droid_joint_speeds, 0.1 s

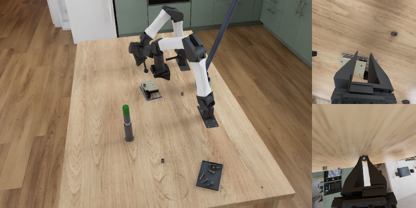R joints 9 6 128 32 133 70, 374 -338 13, 28 -65 -71, 92 39 0, 14. L joints 50 17 93 67 81 58, 225 0 94, -8 -14 -99, -14 98 -13, 34. Camera 510 1535 1064, -11 -79 -60, -99 16 -4

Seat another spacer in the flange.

[0.00, 0.00, 0.00, 0.00, 0.00, 0.00, 0.87, 0.34, -0.46, 0.52, -0.22, 0.38, -0.21, 0.55]
